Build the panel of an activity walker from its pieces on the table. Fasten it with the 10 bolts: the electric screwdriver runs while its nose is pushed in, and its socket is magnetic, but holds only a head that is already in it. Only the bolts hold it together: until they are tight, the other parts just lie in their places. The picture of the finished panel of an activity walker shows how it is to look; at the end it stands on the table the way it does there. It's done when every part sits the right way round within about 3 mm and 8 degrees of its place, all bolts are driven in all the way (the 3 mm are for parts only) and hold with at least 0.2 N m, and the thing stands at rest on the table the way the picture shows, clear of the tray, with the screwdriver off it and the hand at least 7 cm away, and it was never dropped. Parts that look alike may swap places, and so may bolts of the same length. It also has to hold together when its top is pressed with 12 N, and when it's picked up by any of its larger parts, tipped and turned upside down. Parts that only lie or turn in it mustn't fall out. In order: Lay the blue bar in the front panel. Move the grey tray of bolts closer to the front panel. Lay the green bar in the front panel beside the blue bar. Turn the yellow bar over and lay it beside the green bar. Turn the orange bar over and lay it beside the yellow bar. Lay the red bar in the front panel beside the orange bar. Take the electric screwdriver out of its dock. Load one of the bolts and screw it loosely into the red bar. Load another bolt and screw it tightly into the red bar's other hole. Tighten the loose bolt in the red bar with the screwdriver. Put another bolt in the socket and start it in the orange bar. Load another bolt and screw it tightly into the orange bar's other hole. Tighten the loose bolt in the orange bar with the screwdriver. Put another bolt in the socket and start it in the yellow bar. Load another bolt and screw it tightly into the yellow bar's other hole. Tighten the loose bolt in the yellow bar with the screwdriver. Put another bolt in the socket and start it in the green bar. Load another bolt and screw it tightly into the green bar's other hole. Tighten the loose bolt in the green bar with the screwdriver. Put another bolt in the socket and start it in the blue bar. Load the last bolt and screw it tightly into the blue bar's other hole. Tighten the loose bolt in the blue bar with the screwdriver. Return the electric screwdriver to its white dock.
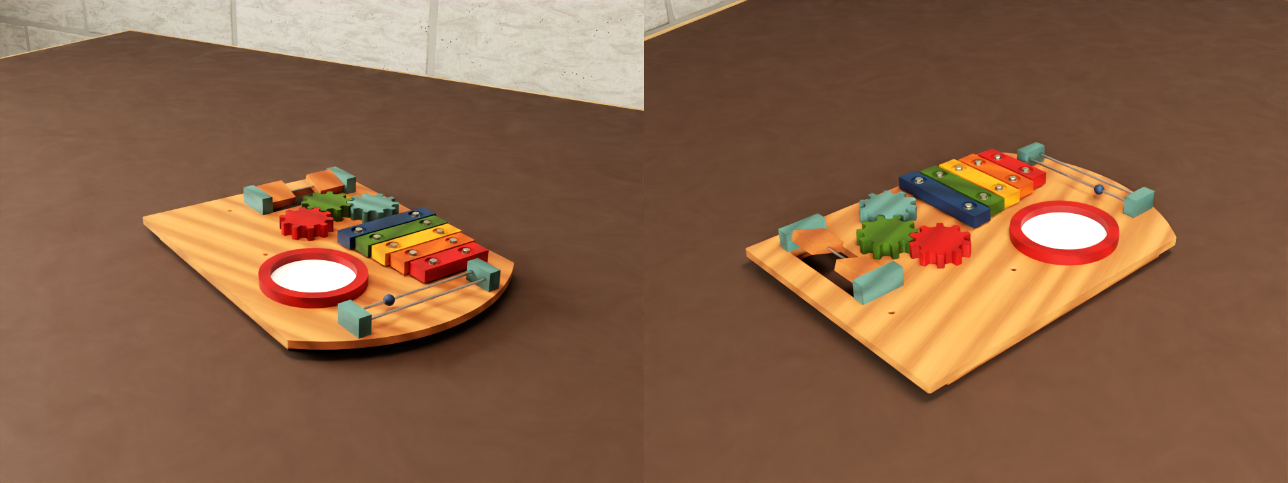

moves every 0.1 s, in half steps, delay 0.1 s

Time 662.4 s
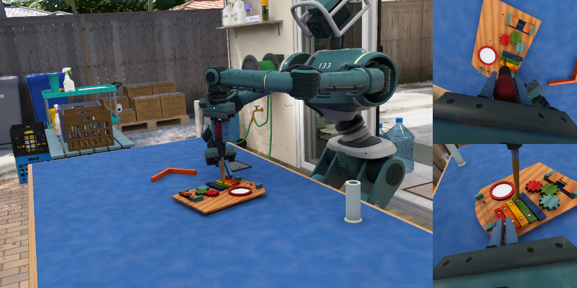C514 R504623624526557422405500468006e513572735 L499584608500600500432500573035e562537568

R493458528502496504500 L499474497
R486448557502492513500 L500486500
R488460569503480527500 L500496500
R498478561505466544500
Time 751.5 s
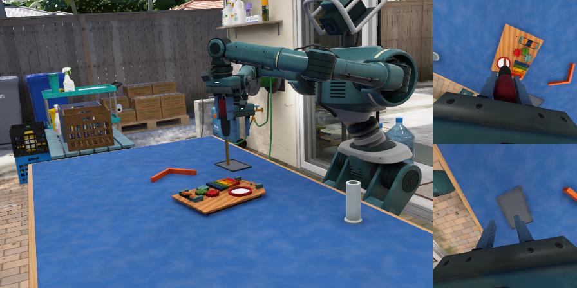C514 R520599683500600500405500469040e542537756 L505563584501600500431500573035e570524553

B500539500
B500540500
B501540501
B501539501
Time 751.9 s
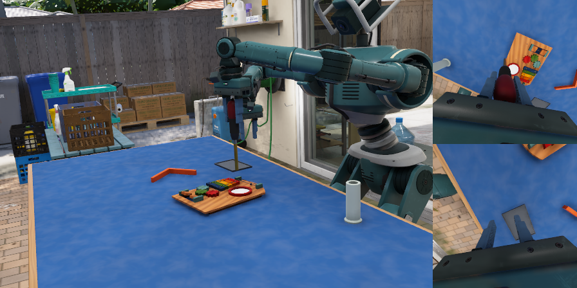C514 R527599668500600500405500469040e548537741 L511563569500600500431500573035e576524539

B500539500
B500538500
B500536500
B500534500
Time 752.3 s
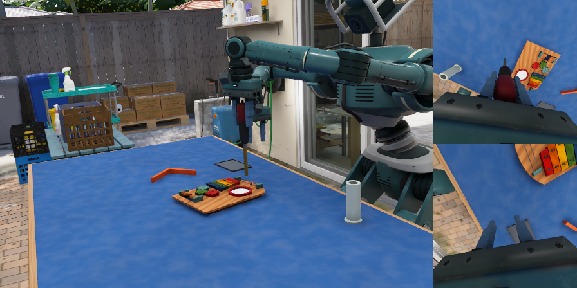C514 R533599653500600500405500469040e554537726 L518563554500600500431500573035e582524524

B500532500
B500529500
B500525500
B500522500
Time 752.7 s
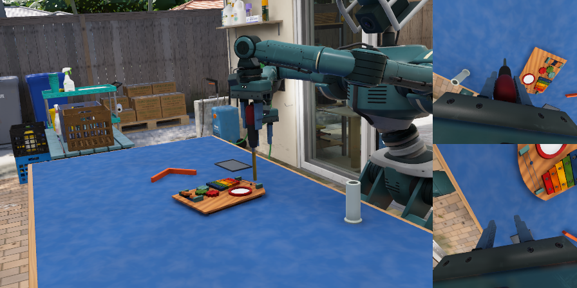C514 R538599640500600500405500469040e561537711 L523563541500600500431500573035e589524509

B500518500
B500514500
B500510500
B500506500
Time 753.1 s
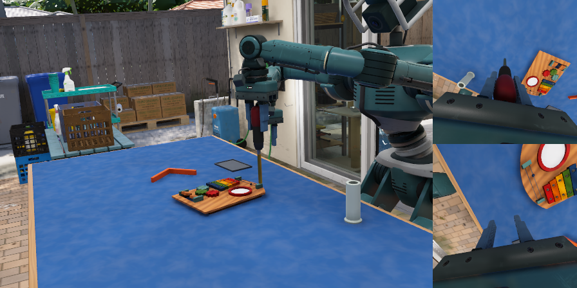C514 R541599635500600500405500469040e563537706 L526563535500600500431500573035e591524504

hold
hold
hold
hold
